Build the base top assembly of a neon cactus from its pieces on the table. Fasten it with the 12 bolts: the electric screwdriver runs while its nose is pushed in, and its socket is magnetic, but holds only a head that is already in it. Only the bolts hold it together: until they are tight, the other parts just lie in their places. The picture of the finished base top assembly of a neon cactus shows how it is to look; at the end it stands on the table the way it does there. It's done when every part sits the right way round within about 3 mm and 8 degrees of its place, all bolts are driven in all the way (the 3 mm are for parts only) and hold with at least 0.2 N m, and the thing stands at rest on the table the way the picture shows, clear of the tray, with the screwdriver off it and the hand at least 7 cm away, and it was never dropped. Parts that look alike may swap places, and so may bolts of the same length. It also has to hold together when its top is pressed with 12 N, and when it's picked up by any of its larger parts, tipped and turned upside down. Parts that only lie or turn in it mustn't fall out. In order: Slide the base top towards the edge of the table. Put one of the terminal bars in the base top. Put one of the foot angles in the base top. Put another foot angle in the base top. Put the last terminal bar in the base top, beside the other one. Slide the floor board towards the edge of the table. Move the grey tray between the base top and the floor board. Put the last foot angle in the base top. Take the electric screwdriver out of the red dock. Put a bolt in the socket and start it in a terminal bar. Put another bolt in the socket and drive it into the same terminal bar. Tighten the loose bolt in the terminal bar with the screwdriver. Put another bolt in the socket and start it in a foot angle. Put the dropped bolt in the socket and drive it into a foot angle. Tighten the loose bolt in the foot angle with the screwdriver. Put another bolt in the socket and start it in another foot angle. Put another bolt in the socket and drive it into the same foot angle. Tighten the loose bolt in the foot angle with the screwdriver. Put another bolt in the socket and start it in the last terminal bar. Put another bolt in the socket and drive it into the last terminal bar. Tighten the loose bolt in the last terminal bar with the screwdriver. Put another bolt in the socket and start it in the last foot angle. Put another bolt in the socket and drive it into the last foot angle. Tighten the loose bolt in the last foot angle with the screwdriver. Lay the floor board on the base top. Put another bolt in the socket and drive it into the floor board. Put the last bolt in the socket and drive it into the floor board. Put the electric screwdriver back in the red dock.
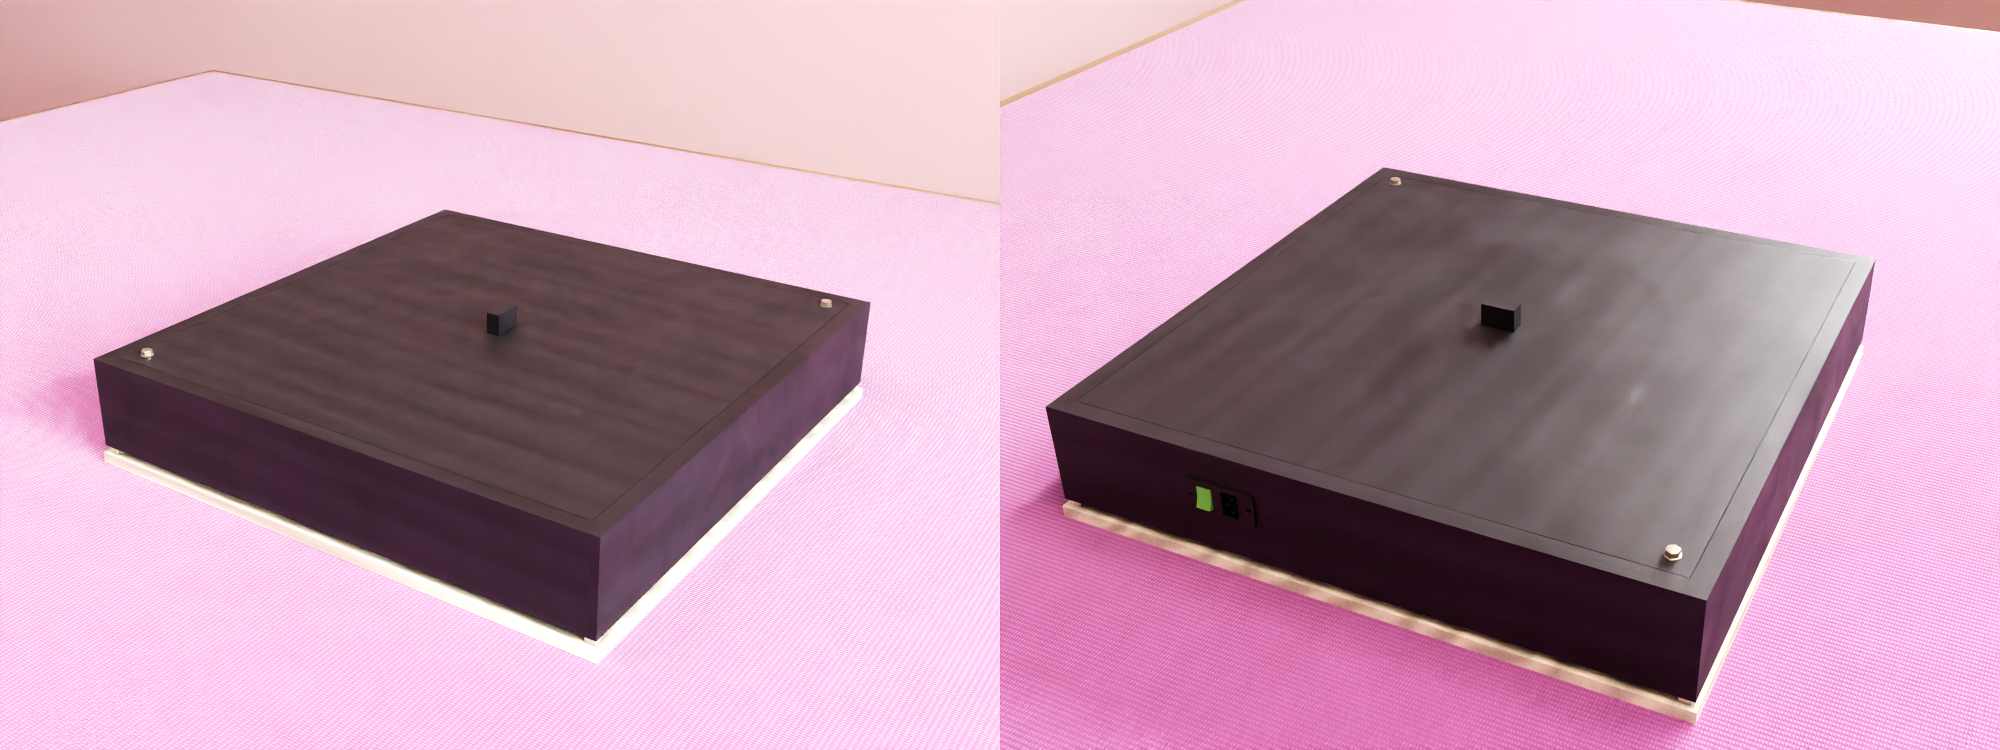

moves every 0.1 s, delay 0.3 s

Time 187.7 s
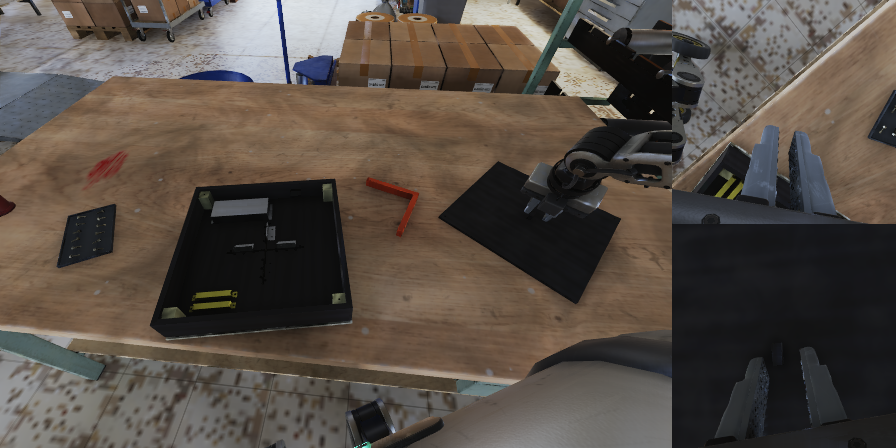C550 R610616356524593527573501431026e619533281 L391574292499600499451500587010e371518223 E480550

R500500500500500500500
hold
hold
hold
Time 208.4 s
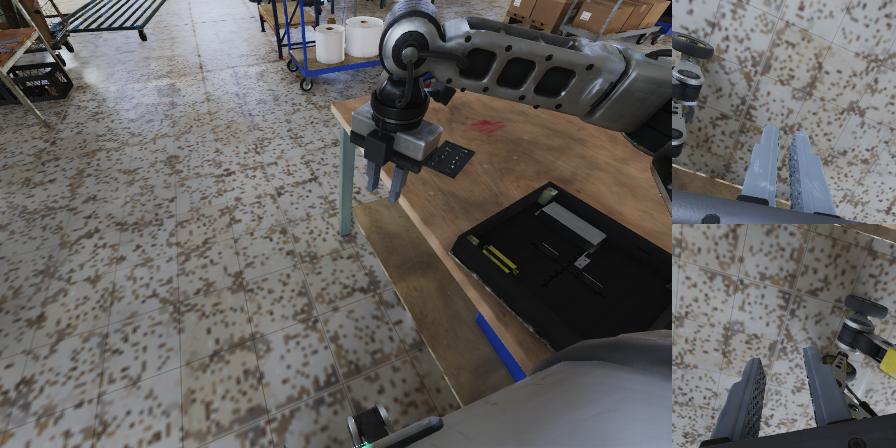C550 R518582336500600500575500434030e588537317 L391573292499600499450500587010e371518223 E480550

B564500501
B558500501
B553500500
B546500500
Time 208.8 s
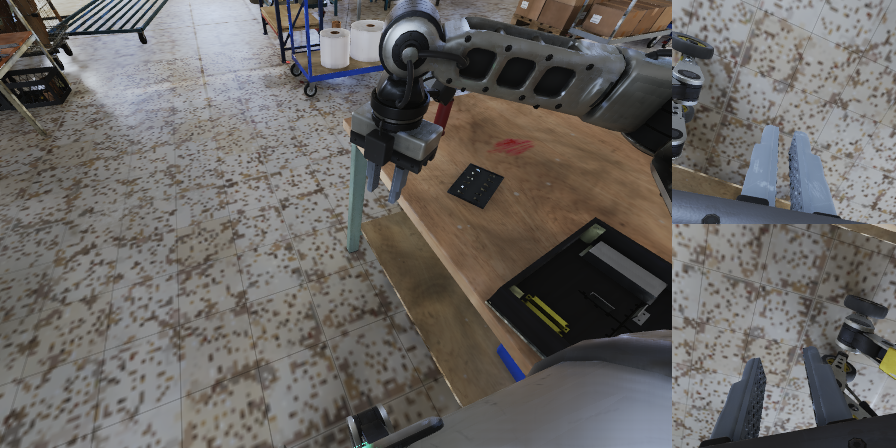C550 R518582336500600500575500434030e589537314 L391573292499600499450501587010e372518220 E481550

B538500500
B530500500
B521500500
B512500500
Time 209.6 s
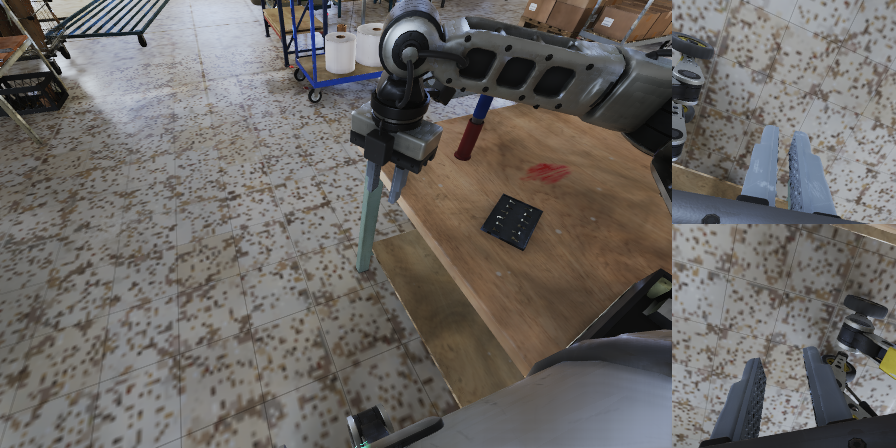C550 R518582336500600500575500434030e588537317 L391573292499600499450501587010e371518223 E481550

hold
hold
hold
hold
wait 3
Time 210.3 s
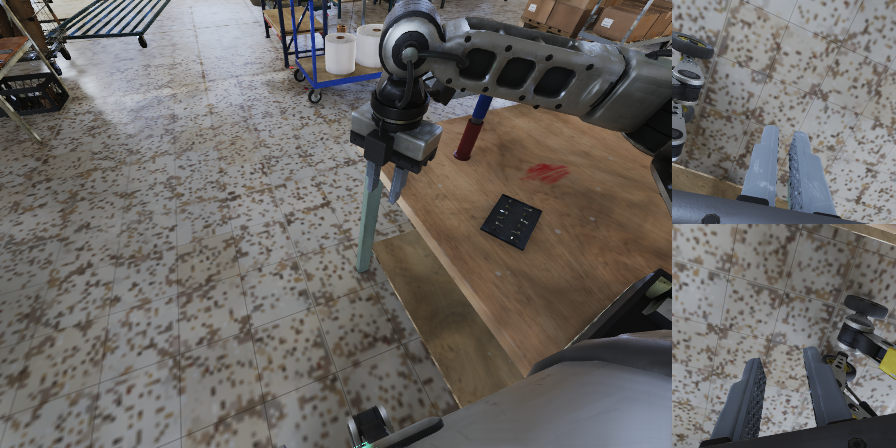C550 R518582336500600500575500434030e588537317 L391573292499600499450500587010e371518223 E480550

R501500500 L501500501 B500500496
R504500499500501500500 L503500504500501500500 B501500488
R510500498500503500500 L506500510500503500500 B502500477
R515500498500504500500 L509500515500504500500 B503500468
R516500498500504500500 L511500516500504500500 B503500459
R516500497500504500500 L511500515500504500500 B504500451
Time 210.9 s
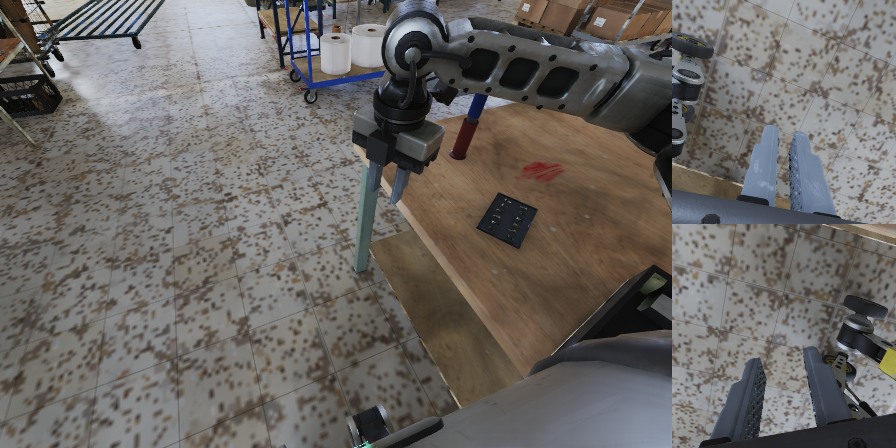C550 R520582335500600500574500432030e589537316 L392573294499600499452500588010e371517226 E481550

R516500497500504500500 L510500515500504500500 B505500443
R515500497500504500500 L510500514500504500500 B505500436
R513500497500503500500 L509500513500504500500 B505499430
R512500496500503500500 L509499511500503500500 B506499425
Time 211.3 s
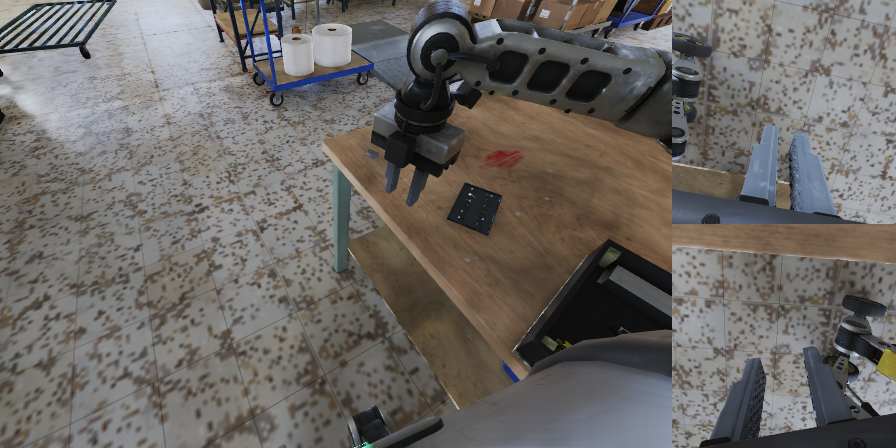C550 R528582334500600500569500428030e593537314 L397573301499600499458501591010e373515230 E481550

R510501497 L508499510501502500500 B507499422
R508501498499502500500 L506500508501502500500 B507500419
R506500498 L503501505 B506500418
R504499499500501500500 L503500503500501500500 B506500417
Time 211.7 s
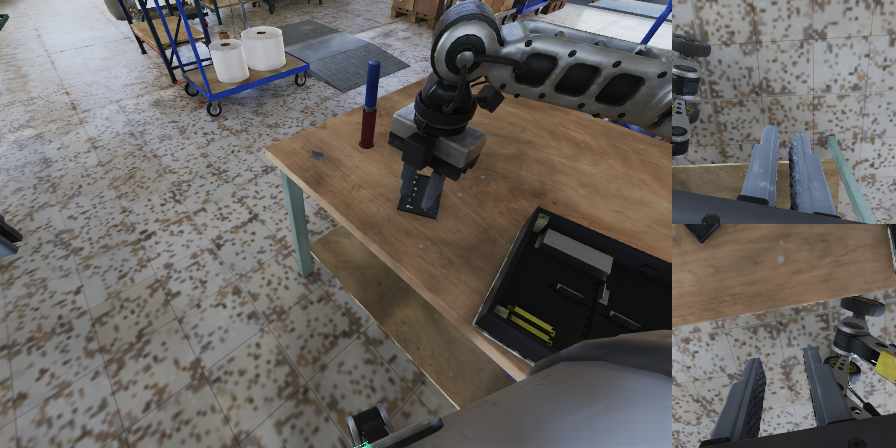C550 R532582333500600500566501425030e600536308 L400572305499600499462501592010e375514239 E480550

R502500499 B507499418
R500500500 B507499420
R498500501 L498500498 B506499424
R496500501500499500500 L497500496500499500500 B506500428
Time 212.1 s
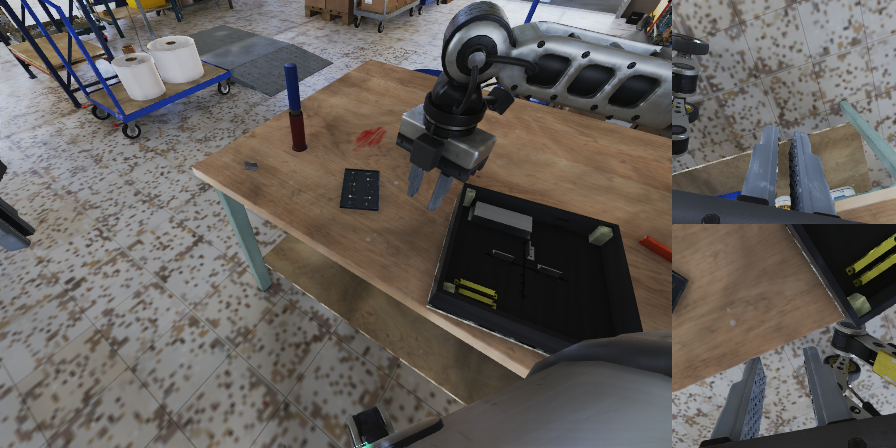C550 R534582332499600500565501424030e601536307 L401573307499600499463501593010e375514241 E480550

R494500501 L495500494500498500500 B505500433
R491500502500498500500 L493500492500498500500 B505500440
R490500503500497500500 L493500490500498500500 B504500447
R488500503500497499500 L492500489500497500500 B504500455
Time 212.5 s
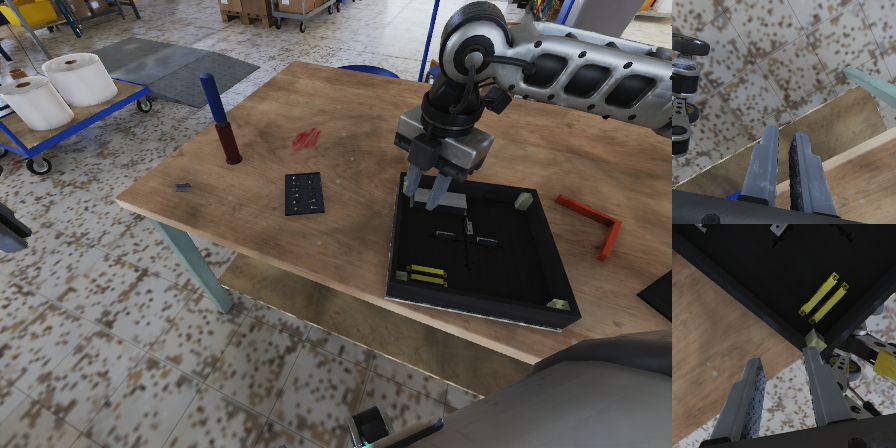C550 R532582333499600500566500425030e598536310 L400573305499600499461501592010e375514236 E480550

R487500503500497499500 L491500488500496500500 B503500464
R485500503500496500500 L490500486500496500500 B502500474
R484500503500495500500 L489500484500496500500 B501500483
R483499503500496500500 L489500483500496500500 B501500492
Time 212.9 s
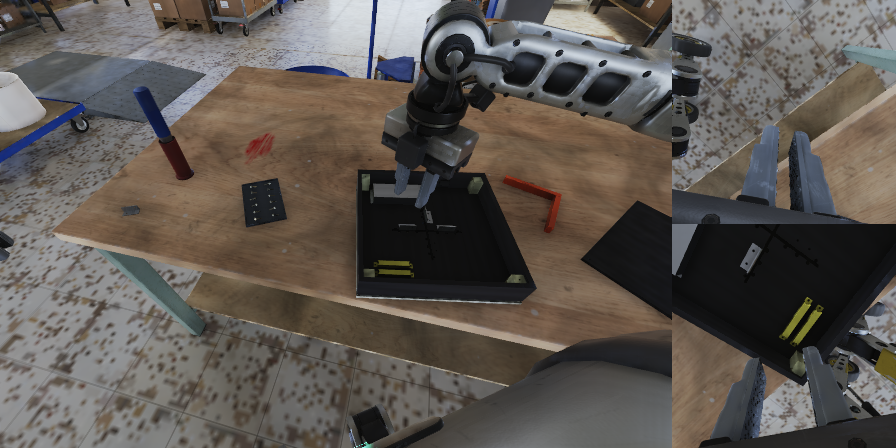C550 R528582334500600500569500428030e595537312 L397573301499600499458501591010e373515234 E480550

R484499503500496500500 L490500484500496500500
R487500503500497500500 L492500487500496500500
R492500501500498500500 L495500491
R495500501 L497500496
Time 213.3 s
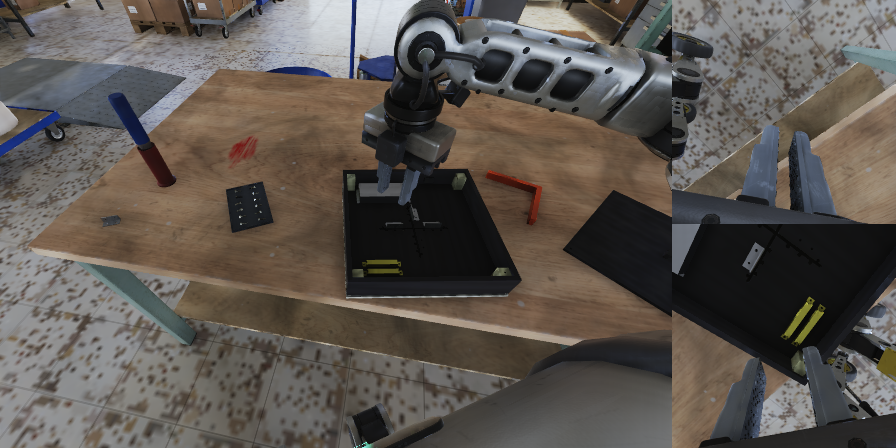C550 R520582336500600500574500433030e590538316 L392573294499600499452501588010e371518226 E480550

hold
hold
L500500500
hold
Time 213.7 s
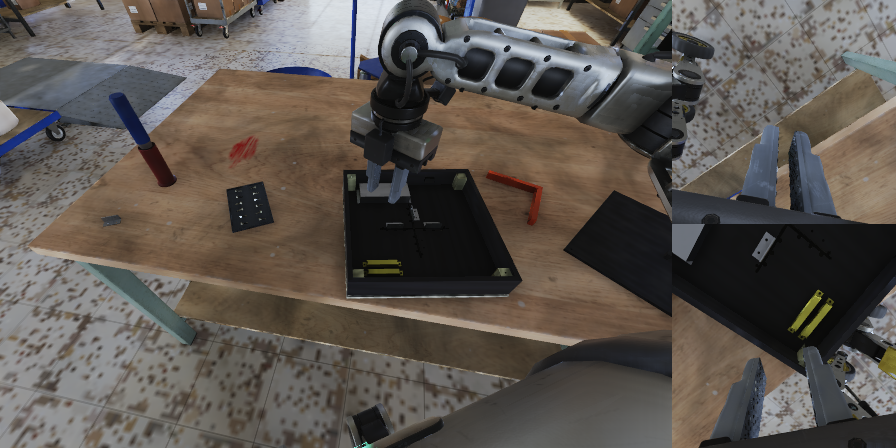C550 R518582336500600500575500434030e587538318 L391573292499600499451501587010e371518223 E480550

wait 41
B507500500
B521500500
B538500500
B548500500
B551500500
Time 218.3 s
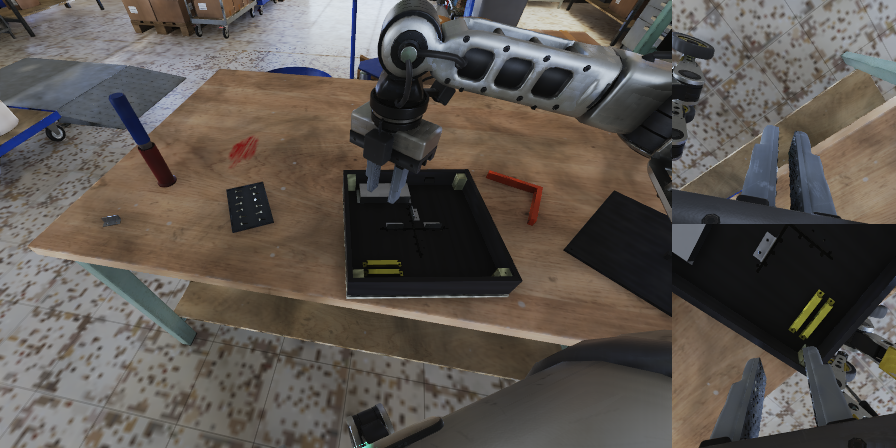C550 R518582336500600500575500434030e586538320 L391572292499600499451500587010e370519226 E480550

B545500500
B532500500
B514500500
hold
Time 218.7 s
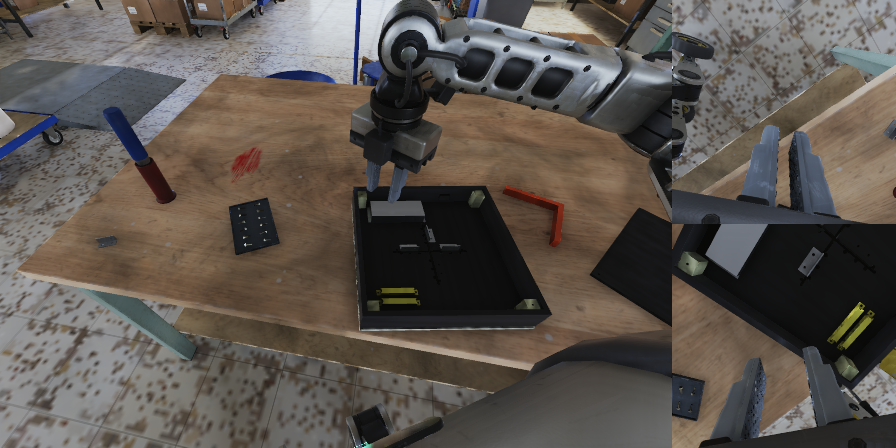C550 R518582336500600499575500434030e587538317 L391573292499600499451501587010e371518223 E481550

hold
hold
hold
hold
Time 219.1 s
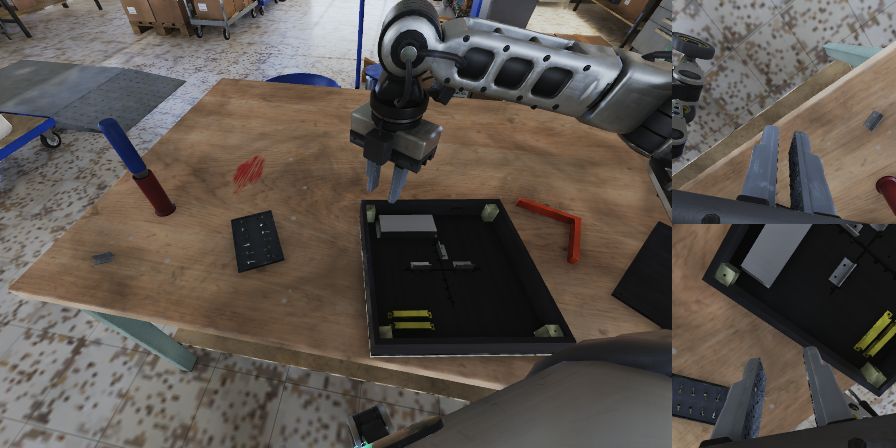C550 R518582336500600500575500434030e587538318 L391572292499600499451501587010e371519224 E480550

hold
hold
hold
hold
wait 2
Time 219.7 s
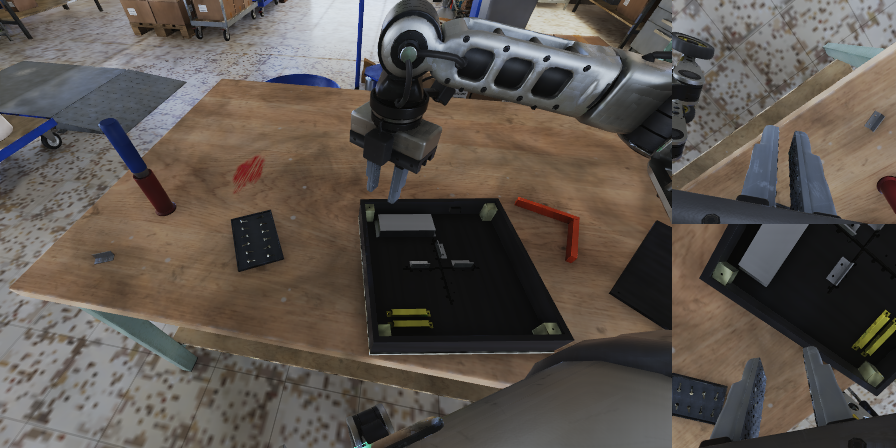C550 R518582336500600500575500434030e587538317 L391573292499600499451501587010e371518224 E480550

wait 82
R499500500500500500503 L500500501
R494502501500497500500 L498503505500496500500
R486504503500493500513 L496507512500491500508
R474508505500488500500 L492513522500484500500
R463512507500483500513 L488517531500478500507
R457514508500479500500 L486519536501474500500
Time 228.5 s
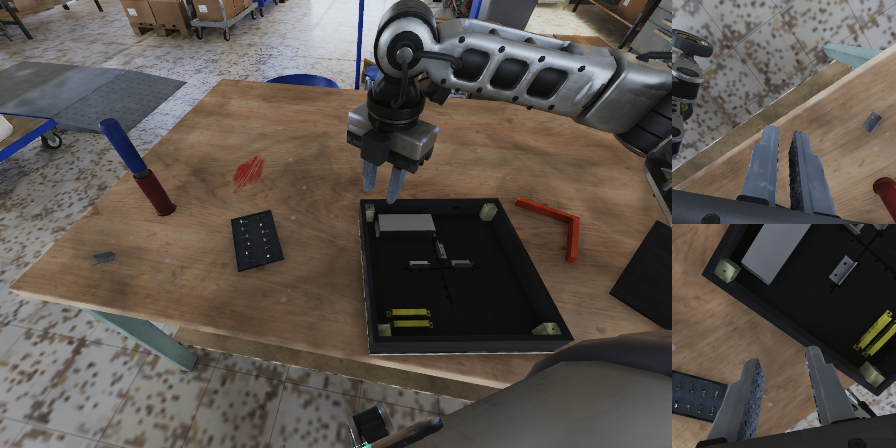C550 R515583337500600500578500437046e584539319 L390574295499600499446501584019e371518226 E480550

R456514508500478500512 L486520537501473500507
R456514507500478501500 L486519538501472501500
R455514507501479501512 L486519539501472501507
R455514508501479500500 L486520539501472500500e515505538
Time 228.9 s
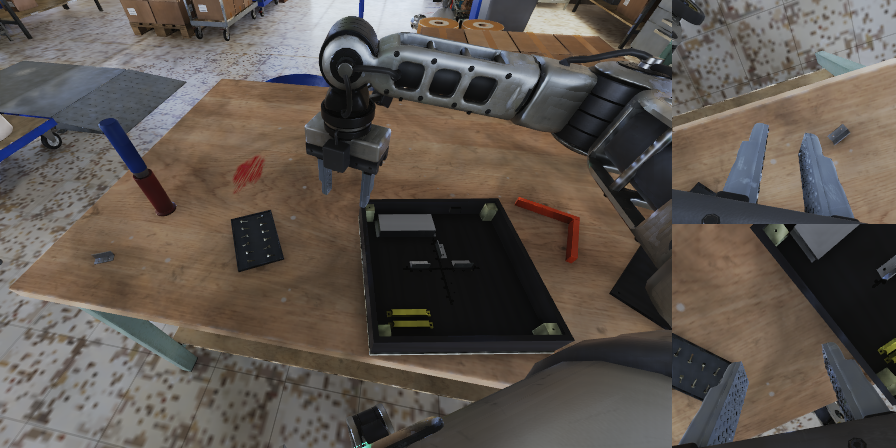C550 R499588340500600499592499462071e568541325 L385582309500600499420501560033e374519239 E480550

R454514509501478500513 L486521539501472500507
R454513510500478501500 L487522537501472501500
R455512509500478501514 L489524533501472501507
R456513509501479501500 L492530523501473500500
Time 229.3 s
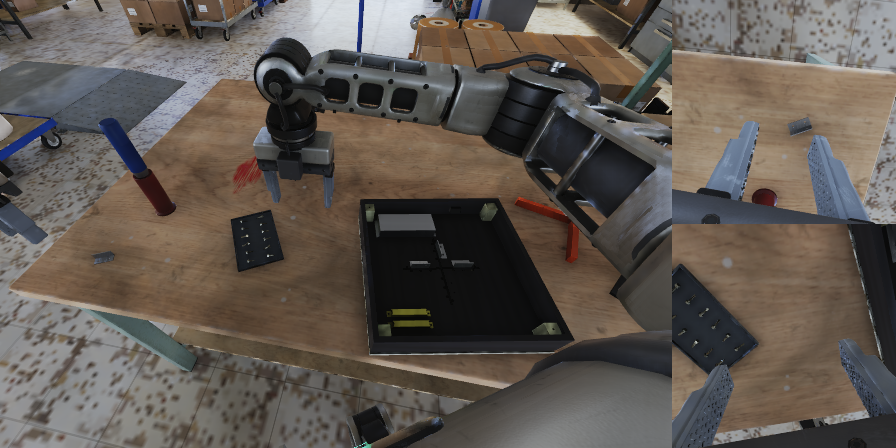C550 R479594344501600500600499493096e549543327 L379590325500600499402500522047e380521255 E480550

R458515508501481501500 L495537513501475500500
R467521507501486500500 L498541506501482500500
R477527505501491500500 L500540502501489501500
R489526503 L501532500500494501500
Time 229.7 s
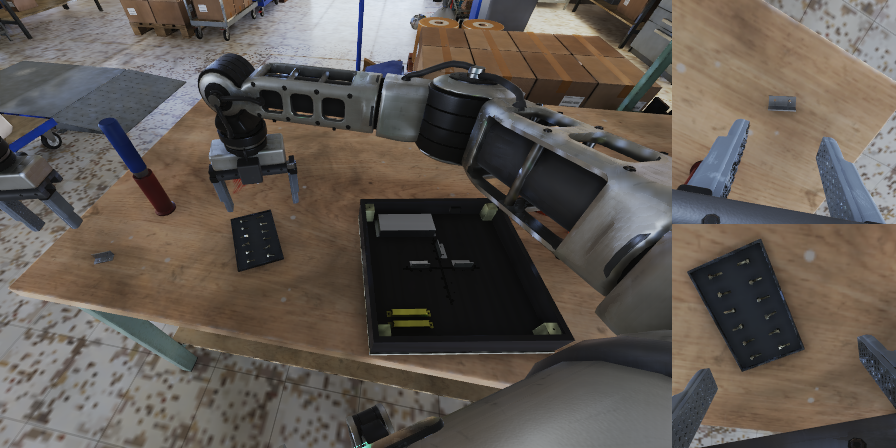C550 R459601348500600500597500526110e529544324 L376605336500600499402500479054e388530267 E480550

R496521501500499501500 L500522500500498500500
R500512501 L500511501
hold
hold
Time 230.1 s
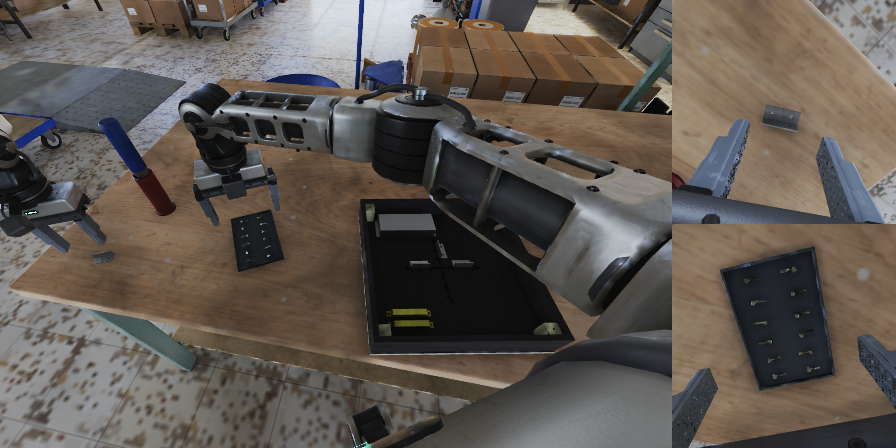C550 R455610349500600500595500532110e520548320 L376617336500600500404500472054e391538270 E481550

hold
R500500500
hold
hold
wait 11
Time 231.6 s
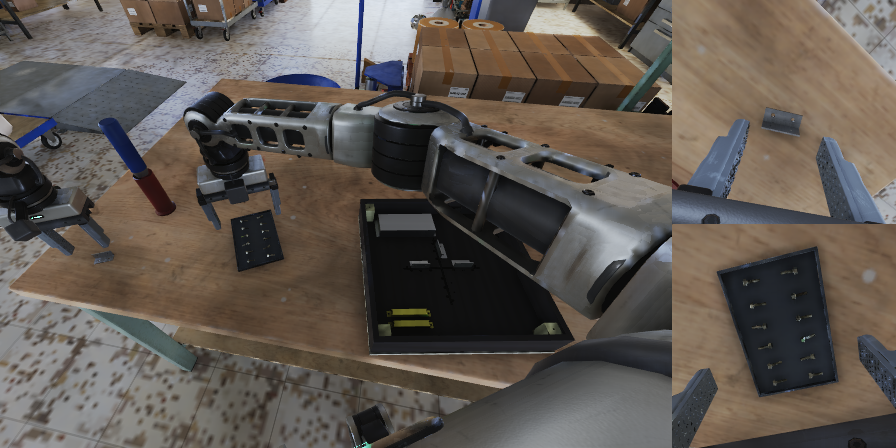C550 R455611349500600500595500531110e520548320 L376617336500600500404500473054e391539270 E480550

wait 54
R500505500 L500503500
R500511500 L500507501500501500494
R500519500 L500513502
R500525500 L500516502500501500500
R500527501 L500517501
R499525501 L500515501
R499519500 L500512500
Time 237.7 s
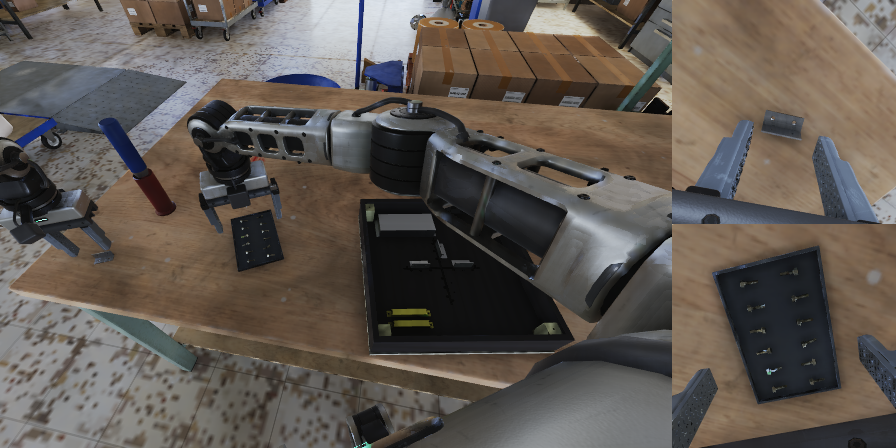C550 R455617349500600500595500531110e519551318 L376621337500600500404500473048e393542271 E480550

R500514499 L500510500
R500509500 L500507500
R500506500 L500504500
R500503500 L500502500
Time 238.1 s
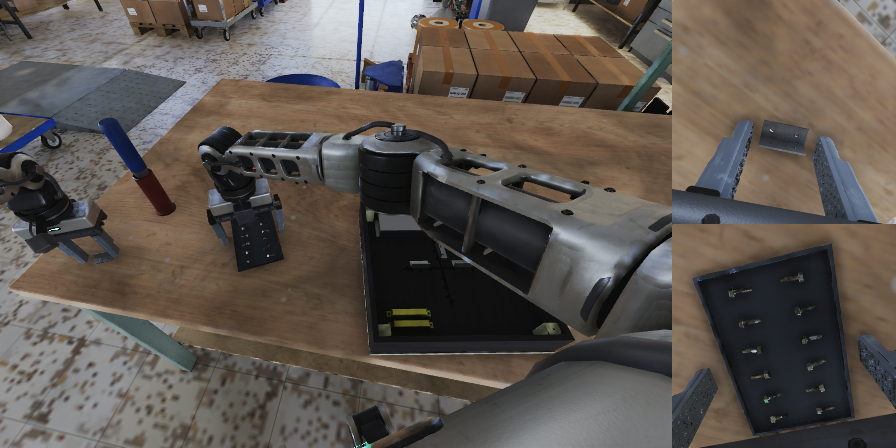C550 R455627349500600500595500531110e516555315 L376627337500600500403500474048e396546273 E480550

hold
hold
R500500500500500500474 L500500500500500500472
hold
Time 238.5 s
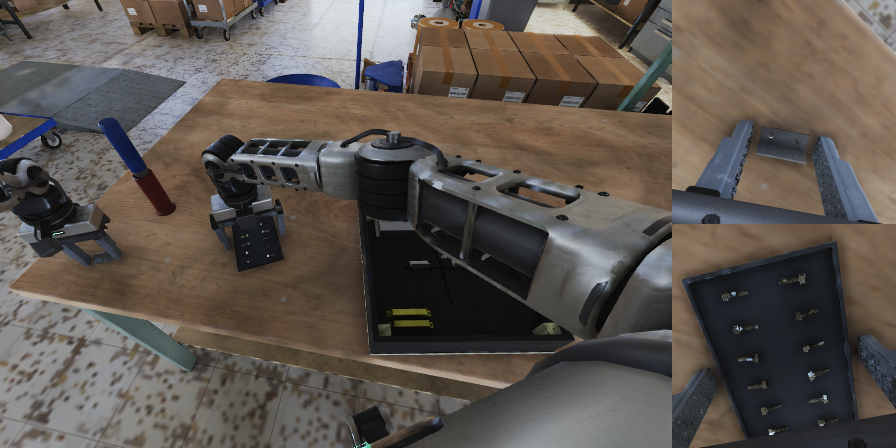C550 R454629349500600500595500531110e515556315 L376629337500600500403500474048e397547273 E480550

hold
L500500500
hold
hold
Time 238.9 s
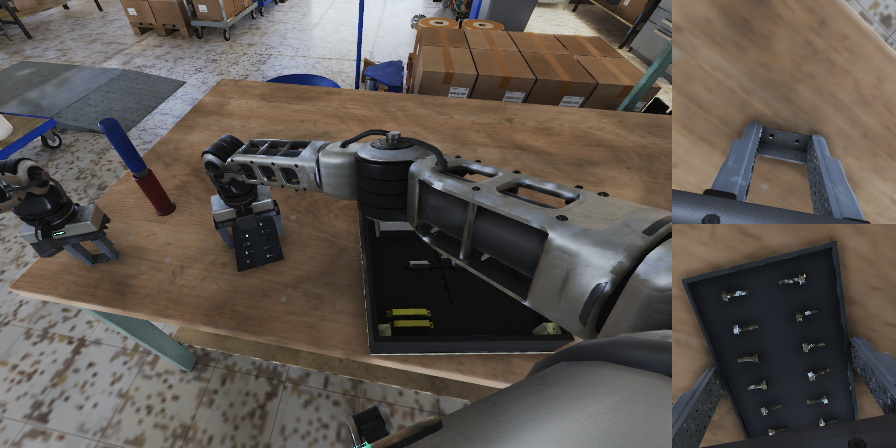C550 R455629349500600500595500531096e515556315 L376629337500600500403500474035e397547273 E480550

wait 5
L500498499
R500499500 L502492497
R500497500 L505484493
R500495500 L510477484
R500492500 L516474475500500500500
R500490500 L521473467
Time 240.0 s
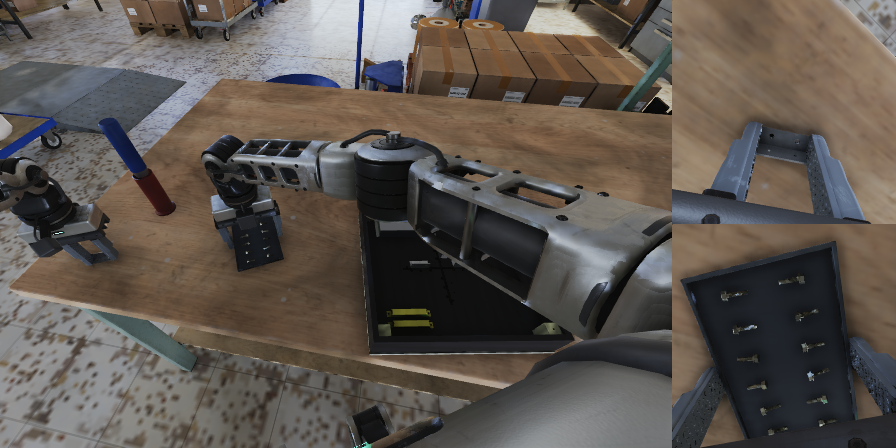C550 R455629349500600500595500531096e516556315 L377626335500600500403500474035e393543270 E480550

R500487501 L525474463e476470465
R499490500e502496502 L525475461
R499493500 L524475462e485479468
L524476463
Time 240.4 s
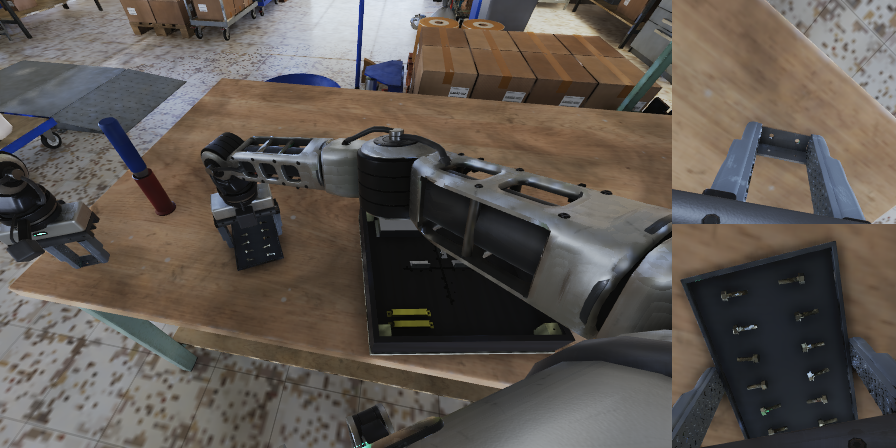C550 R455627349500600500595500531096e516554315 L384616325499600500403499474035e380531256 E480550

L524474465
L524476464
L522478468
L517484477
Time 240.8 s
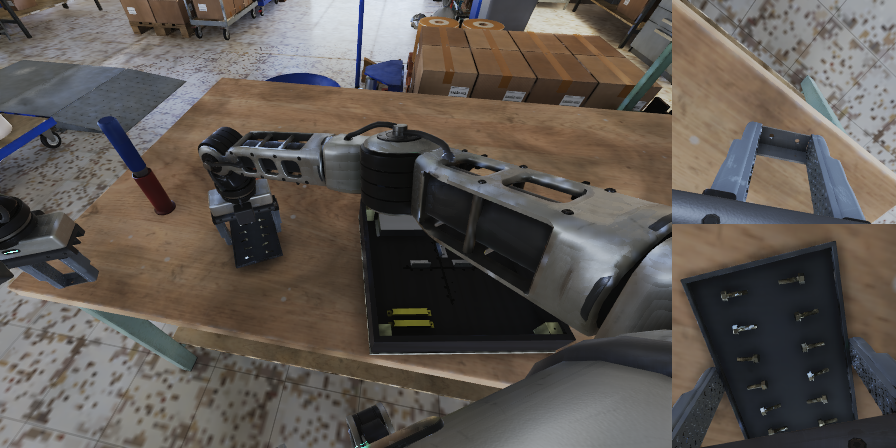C550 R455625349500600500595500531096e517554316 L395604307500600500403500474035e374523242 E480550

L511490486
L505495493
hold
hold
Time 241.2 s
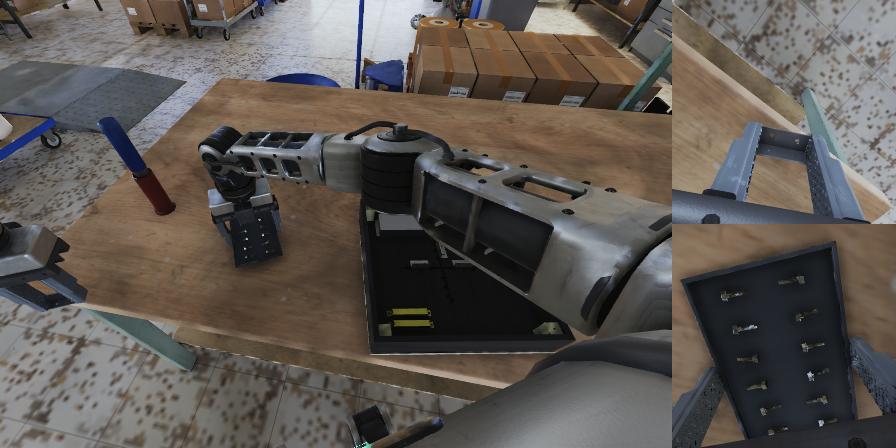C550 R455625349500600500595500531096e517555316 L402597297500600500403500474035e372521234 E480550

hold
hold
hold
hold
hold
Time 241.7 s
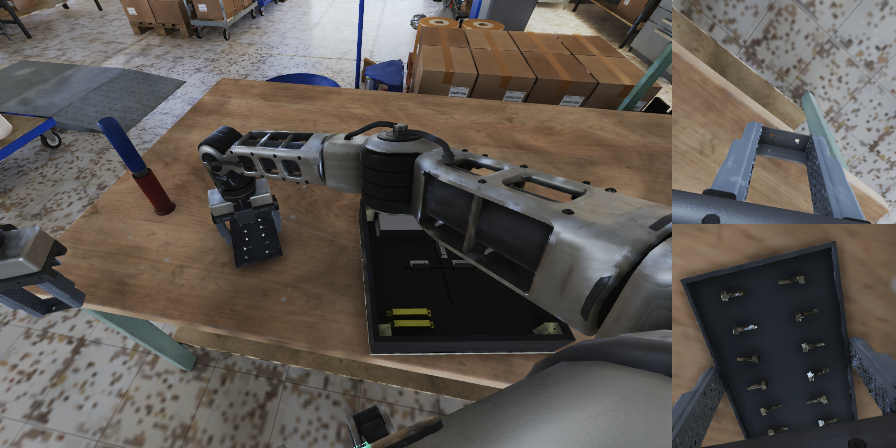C550 R455625349500600500595500531096e517555316 L402596296500600500403500474035e372521234 E480550

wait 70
R500496500
R500495500
R500492499
R500490499
R500488499
R500486499
R501484496
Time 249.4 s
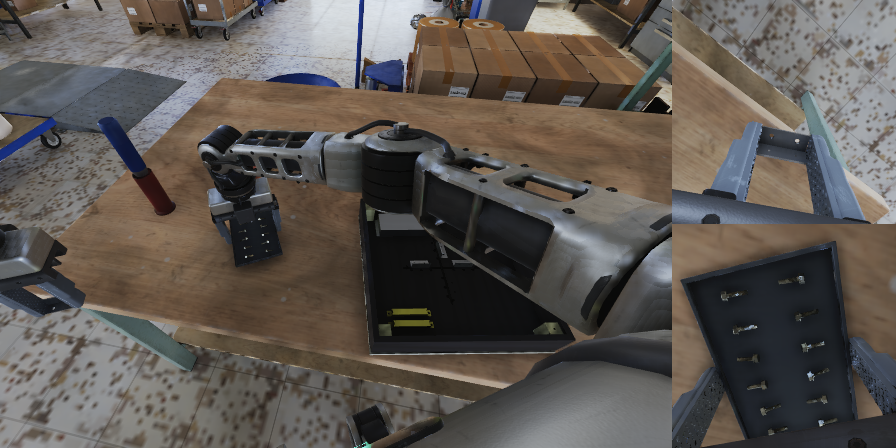C550 R455623349500600500595500531096e518554317 L402596296500600500403500474035e372521234 E480550

R503483494
R506483492
R507483490
R509484487
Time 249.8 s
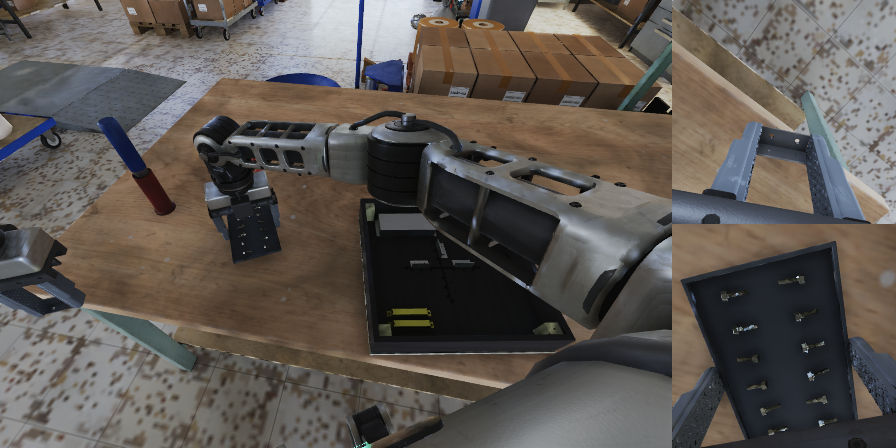C550 R455618347500600500595500531096e521552319 L402596296500600500403500474035e372521234 E480550

R510484484
R511485484
R510487485
R509489488
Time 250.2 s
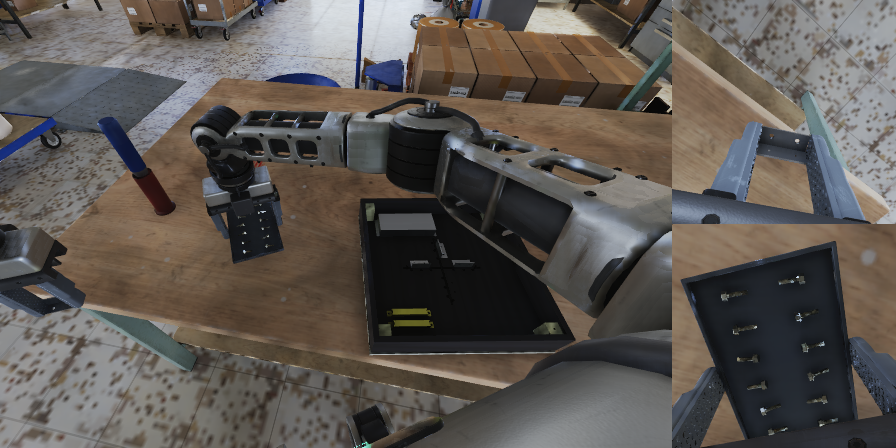C550 R459612342500600500595500531096e528550322 L402596296500600500403500474035e372521234 E480550

R507490490
R505491493
R502493495
R501495498
